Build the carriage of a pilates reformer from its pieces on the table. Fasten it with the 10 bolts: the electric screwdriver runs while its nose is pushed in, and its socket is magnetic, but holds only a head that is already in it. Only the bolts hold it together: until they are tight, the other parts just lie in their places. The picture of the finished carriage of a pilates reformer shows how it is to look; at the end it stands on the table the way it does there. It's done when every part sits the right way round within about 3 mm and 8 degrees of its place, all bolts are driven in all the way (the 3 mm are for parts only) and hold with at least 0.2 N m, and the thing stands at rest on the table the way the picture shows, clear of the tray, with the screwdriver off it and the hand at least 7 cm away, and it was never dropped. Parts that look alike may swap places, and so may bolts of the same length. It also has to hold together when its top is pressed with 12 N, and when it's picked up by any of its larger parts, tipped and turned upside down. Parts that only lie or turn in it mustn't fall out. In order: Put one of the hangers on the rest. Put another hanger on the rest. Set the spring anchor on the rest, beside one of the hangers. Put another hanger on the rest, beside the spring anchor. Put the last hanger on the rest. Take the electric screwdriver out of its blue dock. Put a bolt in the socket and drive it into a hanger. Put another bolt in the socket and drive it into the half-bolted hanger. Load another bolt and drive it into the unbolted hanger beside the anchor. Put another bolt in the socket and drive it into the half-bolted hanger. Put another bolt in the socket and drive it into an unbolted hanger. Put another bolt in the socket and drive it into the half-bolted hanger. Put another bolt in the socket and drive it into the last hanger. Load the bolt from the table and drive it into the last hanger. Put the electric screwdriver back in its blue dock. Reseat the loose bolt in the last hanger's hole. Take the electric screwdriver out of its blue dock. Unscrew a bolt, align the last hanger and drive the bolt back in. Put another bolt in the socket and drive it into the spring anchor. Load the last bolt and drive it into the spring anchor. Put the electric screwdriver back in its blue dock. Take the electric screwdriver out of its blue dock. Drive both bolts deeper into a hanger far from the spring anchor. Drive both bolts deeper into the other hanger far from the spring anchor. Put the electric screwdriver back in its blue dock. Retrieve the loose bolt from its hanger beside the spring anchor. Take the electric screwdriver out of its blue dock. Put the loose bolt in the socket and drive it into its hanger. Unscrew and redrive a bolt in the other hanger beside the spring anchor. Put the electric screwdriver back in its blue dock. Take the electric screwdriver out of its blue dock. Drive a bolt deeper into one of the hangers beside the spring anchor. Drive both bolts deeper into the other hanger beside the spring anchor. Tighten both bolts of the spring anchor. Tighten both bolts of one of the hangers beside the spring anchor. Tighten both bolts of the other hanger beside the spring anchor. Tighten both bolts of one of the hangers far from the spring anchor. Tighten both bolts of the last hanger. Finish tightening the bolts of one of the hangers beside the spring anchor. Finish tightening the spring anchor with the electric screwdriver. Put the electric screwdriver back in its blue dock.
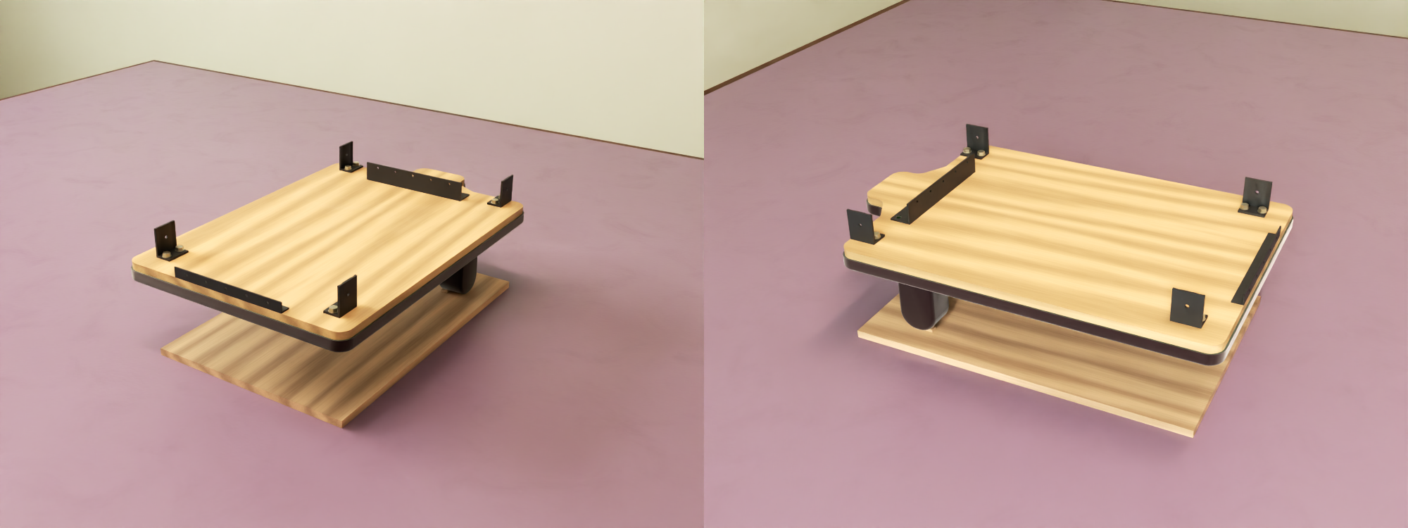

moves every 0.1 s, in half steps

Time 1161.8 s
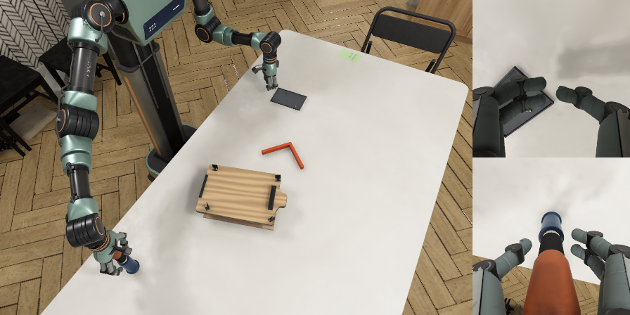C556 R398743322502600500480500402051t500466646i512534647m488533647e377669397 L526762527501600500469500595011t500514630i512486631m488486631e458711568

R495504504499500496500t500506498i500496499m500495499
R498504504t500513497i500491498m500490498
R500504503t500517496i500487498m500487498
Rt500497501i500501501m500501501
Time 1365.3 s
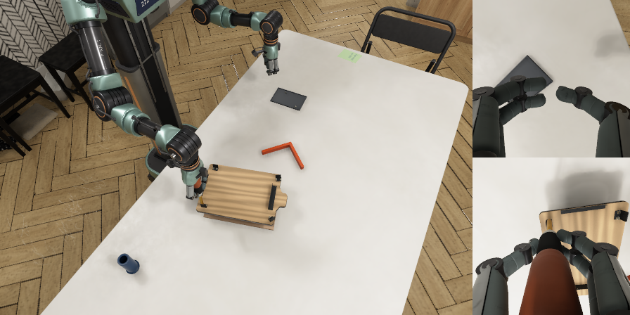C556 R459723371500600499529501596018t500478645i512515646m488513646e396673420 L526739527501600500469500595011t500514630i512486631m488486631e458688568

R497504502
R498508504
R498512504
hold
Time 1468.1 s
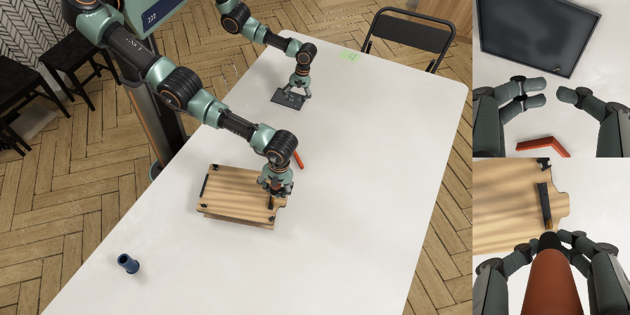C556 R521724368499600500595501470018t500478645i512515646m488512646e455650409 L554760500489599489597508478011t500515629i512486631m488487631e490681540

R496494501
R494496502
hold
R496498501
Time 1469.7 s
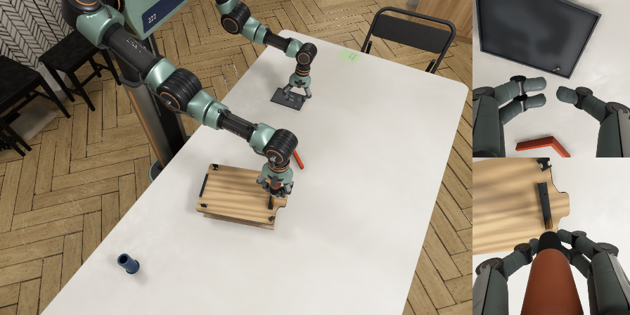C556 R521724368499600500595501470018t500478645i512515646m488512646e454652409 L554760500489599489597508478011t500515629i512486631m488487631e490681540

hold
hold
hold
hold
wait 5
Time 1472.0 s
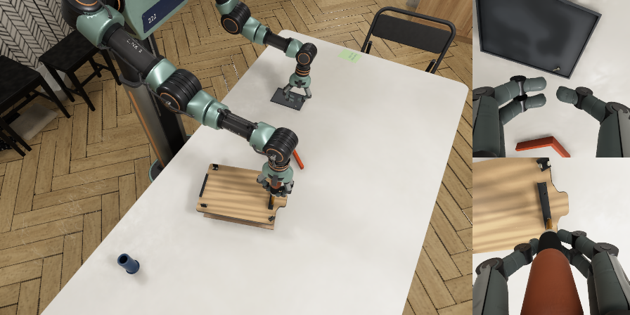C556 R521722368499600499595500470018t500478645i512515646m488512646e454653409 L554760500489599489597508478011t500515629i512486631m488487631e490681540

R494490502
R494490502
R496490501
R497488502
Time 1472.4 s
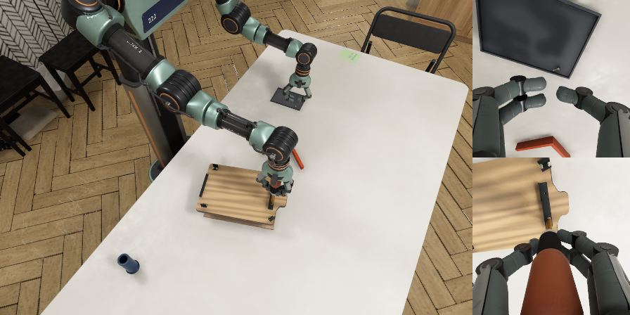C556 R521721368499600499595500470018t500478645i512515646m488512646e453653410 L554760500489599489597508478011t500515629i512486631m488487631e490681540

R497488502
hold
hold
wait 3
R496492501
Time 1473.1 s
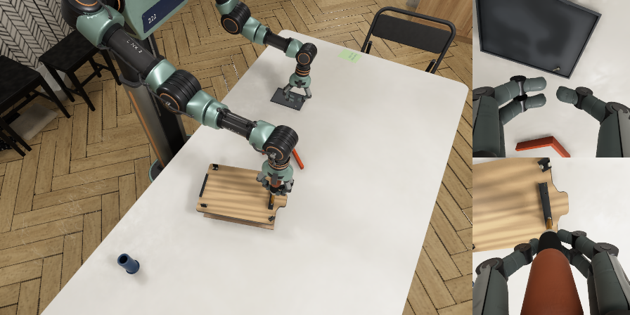C556 R521720368499600500595501470018t500478645i512515646m488512646e453653410 L554760500489599489597508478011t500515629i512486631m488487631e490681540

R496484501
R497474502
R497470502
R497472502
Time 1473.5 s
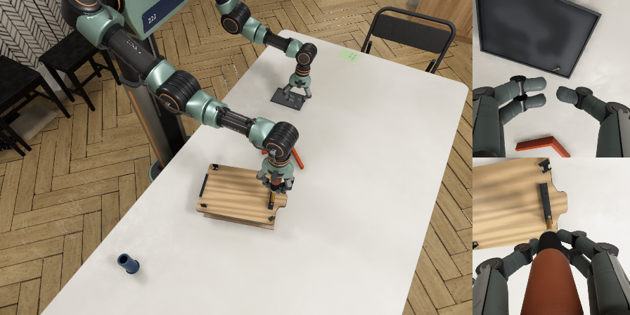C556 R521716368499600499595500470018t500478645i512515646m488512646e453654410 L554760500489599489597508478011t500515629i512486631m488487631e490681540

R496480501
hold
hold
R497496502
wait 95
L498498501500498500500
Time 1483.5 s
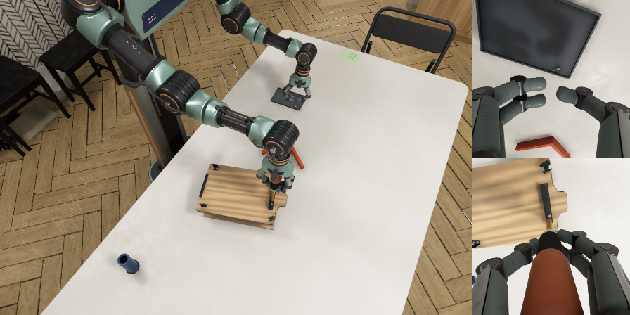C556 R521715368499600499595500470018t500478645i512515646m488512646e453654410 L554760500489599489597508478011t500515629i512486631m488487631e490681540

L498498501501488502500
L498498501504474502500
L497498500508452504500
Rm500475487 L497498500512430503500
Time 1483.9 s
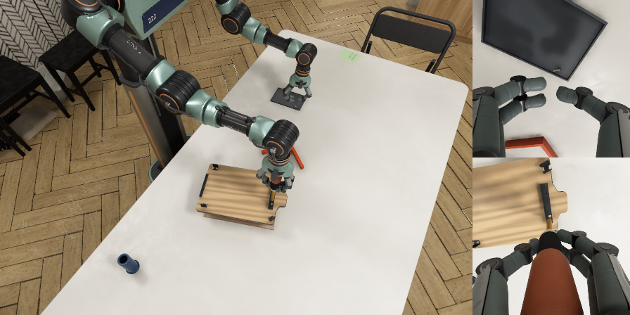C556 R521715368499600499595500470018t500478645i512515646m488512646e453654410 L554760500489599490599510496011t500515629i512486631m488487631e490681539

L498498501515410504500
L497500502516400505500
L497500502518392504500
L497500500517392503500
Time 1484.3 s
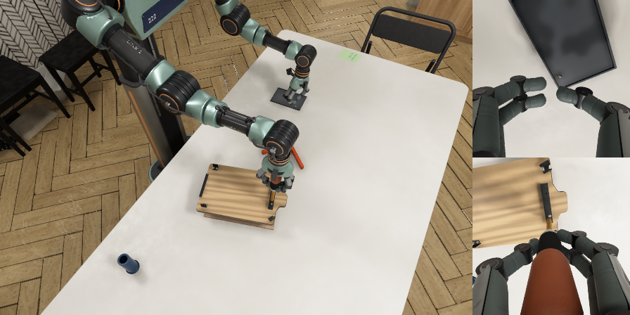C556 R521715368499600499595500470018t500478645i512515646m488512646e453654410 L553761500492600495579510560011t500515629i512486631m488487631e490681537

L498498501517392500500
L498498501516392498500
L498498501515390497500
L498498501514390495500
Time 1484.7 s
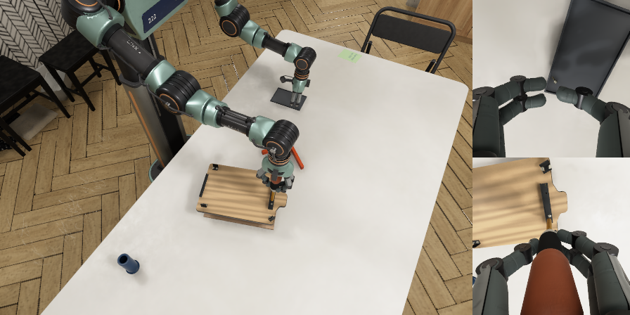C556 R521715368499600499595500470018t500478645i512515646m488512646e453654410 L554761500494600501515500599011t500515629i512486631m488487631e489681535

L498496501515392494500
L498496501514394492500
L500496500513392490500
L498496501512392489500
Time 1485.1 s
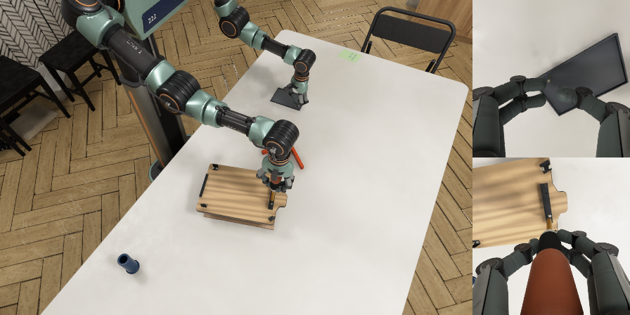C556 R521715368499600499595500470018t500478645i512515646m488512646e453654410 L554761500497600507442492581011t500515629i512486631m488487631e489681533

L498496501512394486500
L498496501511392484500
L500496500510394483500
L500494500510394483500
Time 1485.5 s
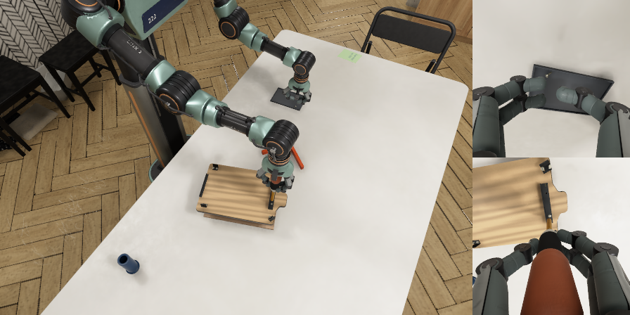C556 R521715368499600499595500470018t500478645i512515646m488512646e453654410 L555760500499599514402497519011t500515629i512486631m488487631e489681530

L499494498509394481500
L500494500507396480500
L500494503507406480500
L500494503507420482500
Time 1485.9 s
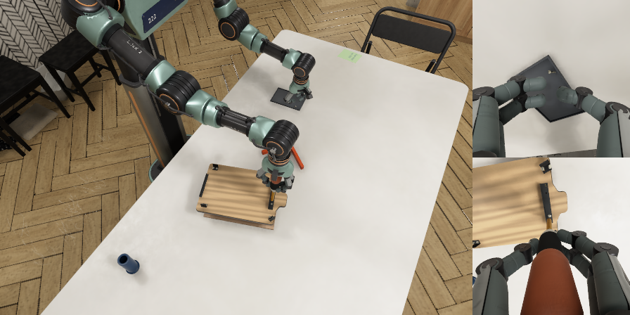C556 R521715368499600500595500470018t500478645i512515646m488512646e453654410 L555760500501598520414511449011t500515629i512486631m488487631e488680528

L498496501505444486500
L498496501503464490500
hold
L498496501499494498500
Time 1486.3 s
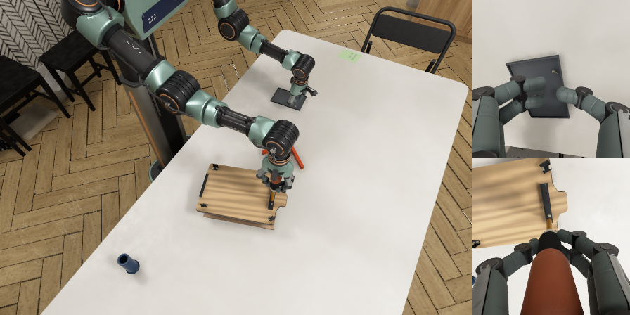C556 R521715368499600500595500470018t500478645i512515646m488512646e453654410 L556759500502597522434518427011t500515629i512486631m488487631e488680527

hold
L498498501500500500500
hold
hold
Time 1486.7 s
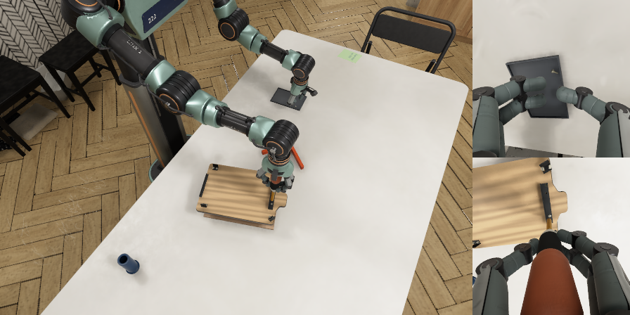C556 R521715368499600500595500470018t500478645i512515646m488512646e453654410 L556759500501597522434518427011t500515629i512486631m488487631e488680527

hold
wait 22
L497502502t500495500i500505500m500505500
L497512502
L497526502t500495500i500505500m500505500
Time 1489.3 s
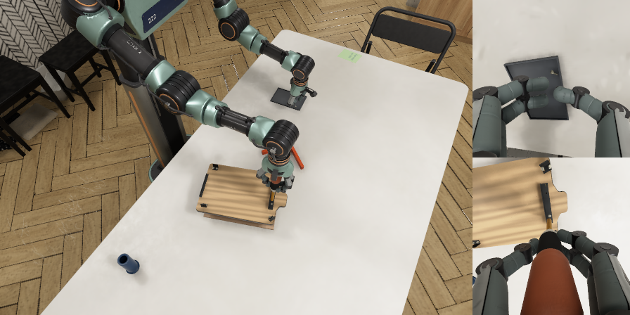C556 R520715368499600499595500470018t500478645i512515646m488512646e453654410 L555761500501598522434518427003t500511629i512490631m488490631e489680527

L497536502t500496500i500505500m500505500
L495538504499500498500t500497500i500505500m500505500
L498530504t500497500
L498522504t500500499i500501499m500501499
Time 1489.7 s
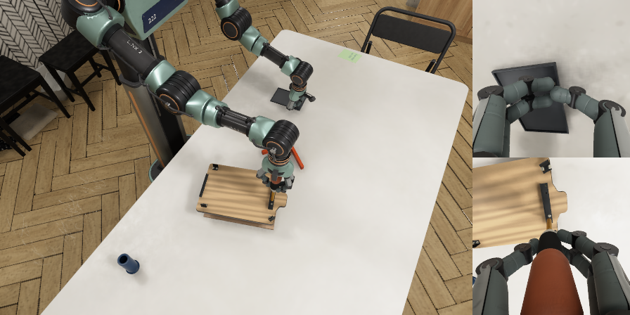C556 R521715368499600499595500470018t500478645i512515646m488512646e453654410 L555769500502598522434518427000t500507629i512495631m488495631e491678526

L500516500t500498498i500502498m500502498
L500510500t500496498i500504498m500504498
Lt500496498m500504498
L497500502
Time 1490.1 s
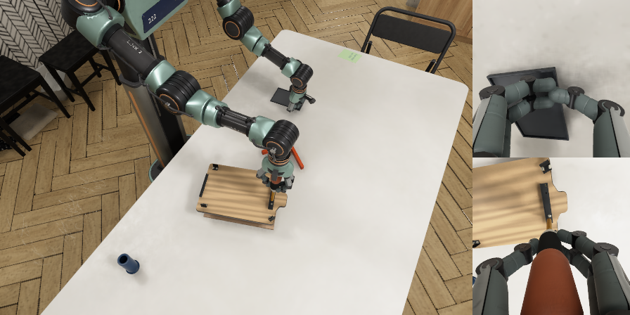C556 R521715368499600500595500470018t500478645i512515646m488512646e453654410 L556771500502598522434518427000t500506628i512497629m488497629e493677525

L496498505
L496500511t500497499m500503499
L498500514
L498502514
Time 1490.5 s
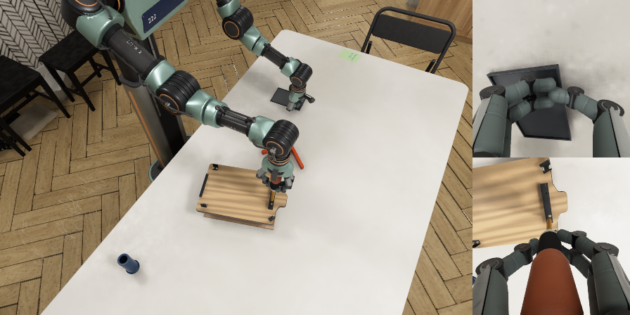C556 R520715368499600500595500470018t500478645i512515646m488512646e453654410 L555771502502598522434518427000t500505628i512497630m488497630e492678526

L499500516t500497498i500503499
L499500518
L498500521
L498500521
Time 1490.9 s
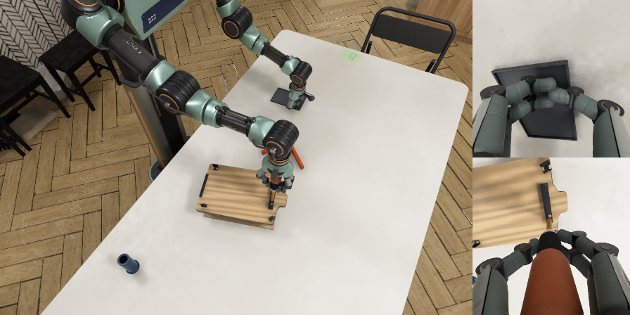C556 R520715368499600500595500470018t500478645i512515646m488512646e453654410 L556772505502598521434517427000t500505628i512497630m488497630e492679528

L498500521
L497500520
L497496510
L498486501
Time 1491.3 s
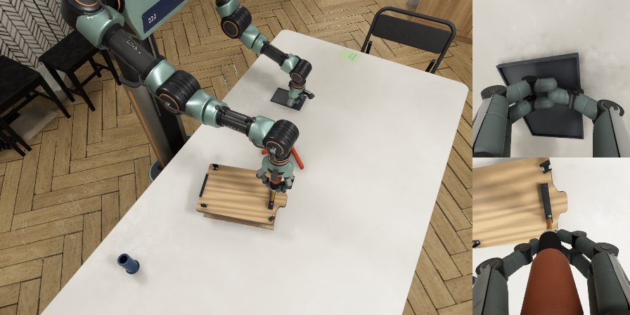C556 R521715368499600499595500470018t500478645i512515646m488512646e453654410 L556771508502598522434517427000t500505628i512498629m488497630e491680530

L498468497t500497499
L494454499
L496440501m500502499
L496442505t500498499i500501499
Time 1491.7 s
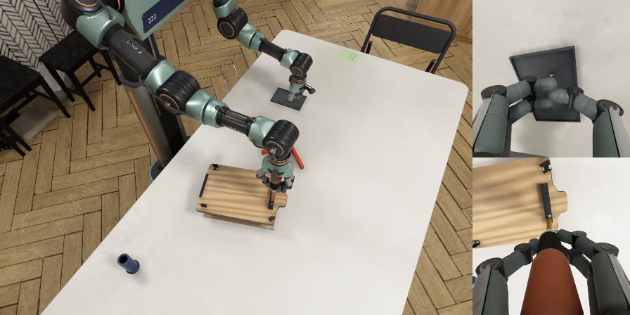C556 R520715368499600500595500470018t500478645i512515646m488512646e453654410 L555762507502598521434518427000t500505628i512498630m488497630e487682532

L498464504
hold
hold
hold
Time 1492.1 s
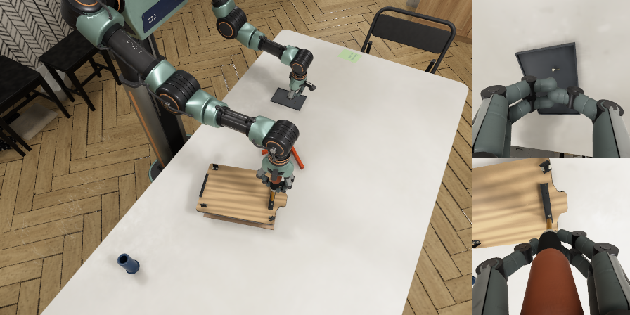C556 R521715368499600500595501470018t500478645i512515646m488512646e453654410 L555759508502598522434518427000t500505628i512498630m488497630e486682533

L498496501
Lt500499499i500500499m500501499
Lt500503500i500496500m500496500
Lt500508501i500491501m500491500
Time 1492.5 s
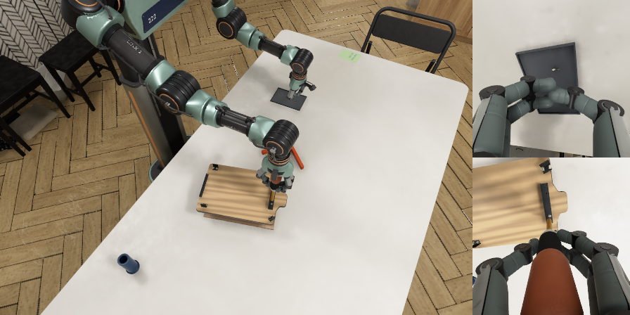C556 R520715368499600499595500470018t500478645i512515646m488512646e453654410 L555759508502598522434518427000t500506628i512496629m488495630e486682534

Lt500509501i500490501m500490500
Lt500507501i500492501m500493501
hold
hold
hold
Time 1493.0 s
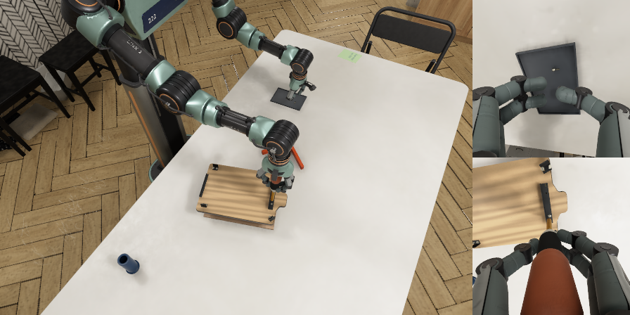C556 R521715368499600499595500470018t500478645i512515646m488512646e453654410 L555759508502598522434518427011t500515629i512487631m488487631e486682534

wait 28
L498498501501506502500
L497498500500518503500
L499498498498536507500
L497500500497556512500
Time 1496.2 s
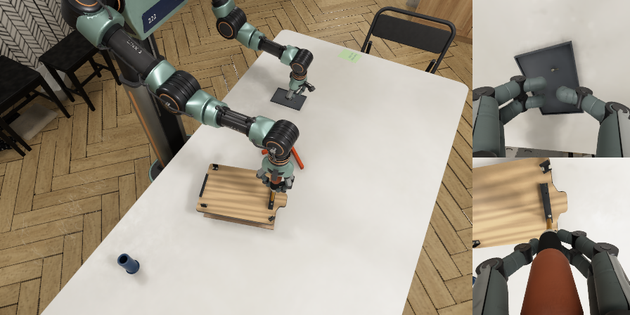C556 R521715368499600500595500470018t500478645i512515646m488512646e453654410 L555759507502598521425516436011t500515629i512487631m488487631e486682534

L500500500496578515500
L500500500496592518500
L498500501496600518500
L498500501496604518500
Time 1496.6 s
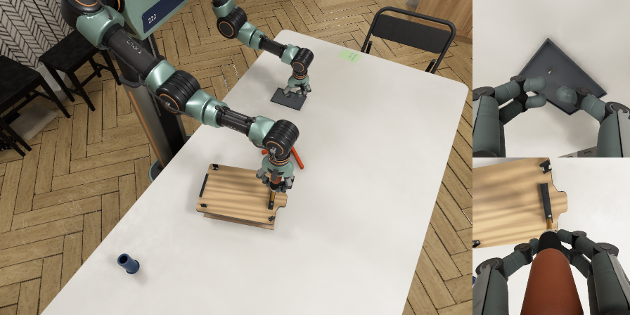C556 R521715368499600499595500470018t500478645i512515646m488512646e453654410 L556760507502598518401504490011t500515629i512487631m488487631e486682535

L497500500495606516500
L498498501493604515500
L498498501495602514500
L498500501495604514500
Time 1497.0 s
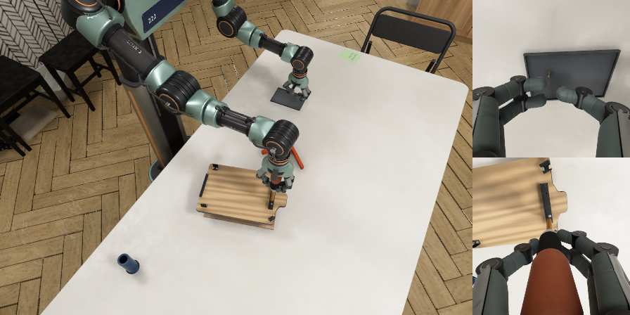C556 R521715368499600500595500470018t500478645i512515646m488512646e453654410 L555760506502599512420494560011t500515629i512487631m488487631e486683537

L499500498494604512500
L500500500496604511500
L500498500494602509500
L499498498494604509500
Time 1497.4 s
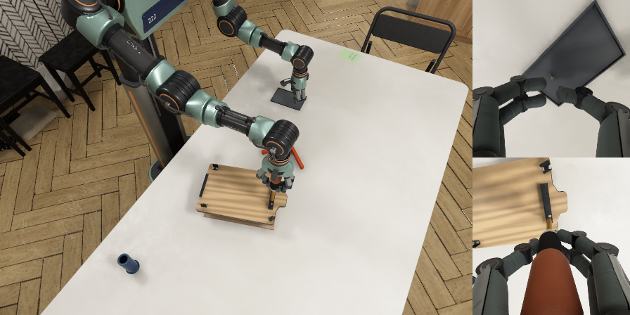C556 R521715368499600500595500470018t500478645i512515646m488512646e453654410 L555761506501600508482493598011t500515629i512487631m488487631e486683538

L499498498495604506500
L499498498495606506500
L500498500494602505500
L500498500495604504500
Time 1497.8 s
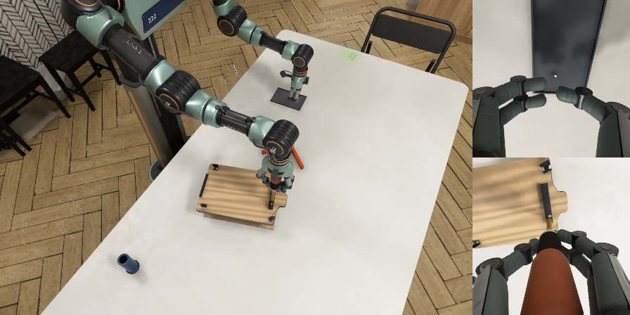C556 R521715368499600499595500470018t500478645i512515646m488512646e453654410 L555761506500600503553497585011t500515629i512487631m488487631e487683539

L498498501495596504500
L497498500497588502500
L497498500496568501500
L497498500497546500500
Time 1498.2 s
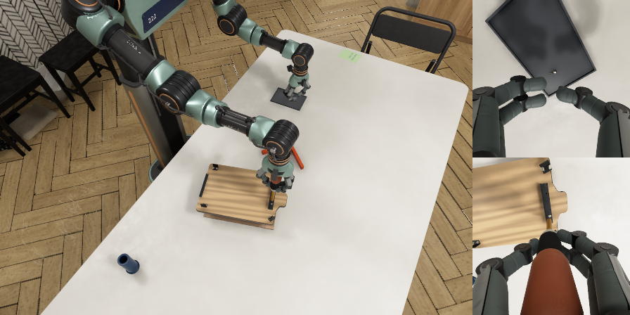C556 R521715368499600499595500470018t500478645i512515646m488512646e453654410 L555761506499600500592501539011t500515629i512487631m488487631e487683540

L498496501497526500500
hold
hold
hold
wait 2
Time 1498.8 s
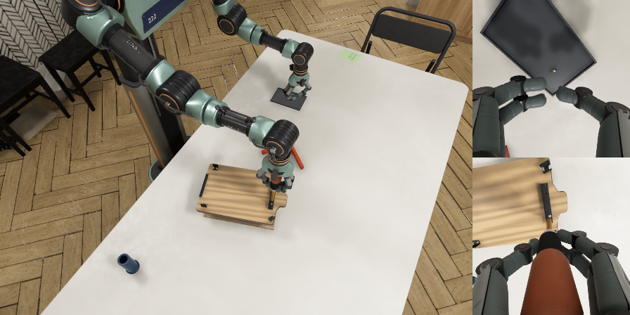C556 R521715368499600499595500470018t500478645i512515646m488512646e453654410 L555761506499600499596501529011t500515629i512487631m488487631e486683541

hold
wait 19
L498504501500508500500
L498514501500518500500
L496526501502530499500
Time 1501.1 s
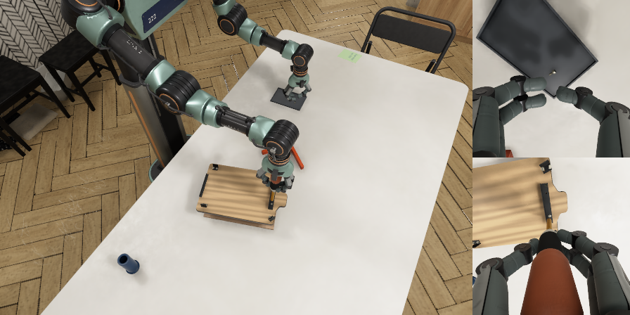C556 R521715368499600499595500470018t500478645i512515646m488512646e453654410 L555763506499600499598501521011t500515629i512487631m488487631e487683540

L496536501502538499500
L496538501500534500500
L497532502500518500500
L497522502500506500500
